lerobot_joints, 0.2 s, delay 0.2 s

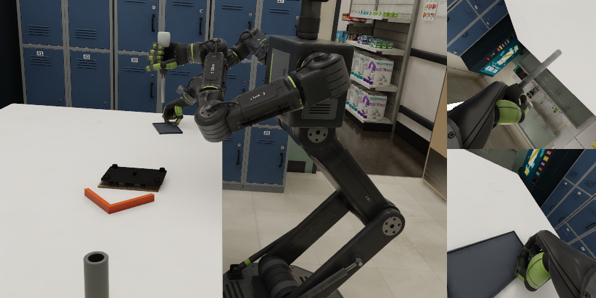R joints 32 97 -71 111 25 -40 110, 368 -533 -1, 15 9 -98, 68 -73 4, 0, tips 18 39 105, 19 54 106, 7 44 66, -10 41 59, -21 40 54. L joints 63 -5 -65 111 -13 -95 -39, 498 -91 323, 92 40 -6, -38 91 16, 0, tips 35 -64 103, 20 -37 68, 6 -36 69, -9 -31 65, -21 -29 64. Torso joints 350. Base. Camera 553 1269 507, -22 -92 -31, -98 21 7
{"right_j1.pos": 32.0, "right_j2.pos": 97.1, "right_j3.pos": -71.0, "right_j4.pos": 111.5, "right_j5.pos": 24.9, "right_j6.pos": -39.6, "right_j7.pos": 109.7, "right_grip.pos": 0, "right_thumb_x.pos": 17.7, "right_thumb_y.pos": 39.4, "right_thumb_z.pos": 105.1, "right_index_x.pos": 19.0, "right_index_y.pos": 53.9, "right_index_z.pos": 106.4, "right_middle_x.pos": 6.8, "right_middle_y.pos": 43.8, "right_middle_z.pos": 66.2, "right_ring_x.pos": -9.8, "right_ring_y.pos": 41.1, "right_ring_z.pos": 59.0, "right_little_x.pos": -21.1, "right_little_y.pos": 39.8, "right_little_z.pos": 53.7, "left_j1.pos": 62.6, "left_j2.pos": -5.2, "left_j3.pos": -64.6, "left_j4.pos": 111.1, "left_j5.pos": -12.5, "left_j6.pos": -95.0, "left_j7.pos": -38.6, "left_grip.pos": 0, "left_thumb_x.pos": 35.0, "left_thumb_y.pos": -63.6, "left_thumb_z.pos": 102.7, "left_index_x.pos": 20.0, "left_index_y.pos": -37.3, "left_index_z.pos": 68.4, "left_middle_x.pos": 5.8, "left_middle_y.pos": -35.9, "left_middle_z.pos": 68.7, "left_ring_x.pos": -8.6, "left_ring_y.pos": -31.3, "left_ring_z.pos": 65.3, "left_little_x.pos": -21.5, "left_little_y.pos": -29.3, "left_little_z.pos": 63.6, "t1.pos": 350.0, "forward.pos": 0.0, "left.pos": 0.0, "turn_left.pos": 0.0}

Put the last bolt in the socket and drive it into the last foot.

{"right_j1.pos": 32.0, "right_j2.pos": 97.1, "right_j3.pos": -71.1, "right_j4.pos": 111.6, "right_j5.pos": 24.7, "right_j6.pos": -39.7, "right_j7.pos": 110.0, "right_grip.pos": 0, "right_thumb_x.pos": 17.7, "right_thumb_y.pos": 41.2, "right_thumb_z.pos": 104.6, "right_index_x.pos": 19.0, "right_index_y.pos": 52.0, "right_index_z.pos": 105.5, "right_middle_x.pos": 6.8, "right_middle_y.pos": 44.3, "right_middle_z.pos": 65.6, "right_ring_x.pos": -9.9, "right_ring_y.pos": 41.1, "right_ring_z.pos": 58.8, "right_little_x.pos": -20.6, "right_little_y.pos": 39.8, "right_little_z.pos": 53.6, "left_j1.pos": 62.7, "left_j2.pos": -5.4, "left_j3.pos": -64.3, "left_j4.pos": 111.1, "left_j5.pos": -12.3, "left_j6.pos": -95.2, "left_j7.pos": -38.6, "left_grip.pos": 0, "left_thumb_x.pos": 34.5, "left_thumb_y.pos": -64.5, "left_thumb_z.pos": 102.2, "left_index_x.pos": 21.0, "left_index_y.pos": -44.4, "left_index_z.pos": 57.6, "left_middle_x.pos": 6.2, "left_middle_y.pos": -44.9, "left_middle_z.pos": 56.7, "left_ring_x.pos": -9.6, "left_ring_y.pos": -42.3, "left_ring_z.pos": 51.3, "left_little_x.pos": -22.4, "left_little_y.pos": -40.8, "left_little_z.pos": 48.2, "t1.pos": 350.1, "forward.pos": -0.1, "left.pos": 0.1, "turn_left.pos": 0.0}
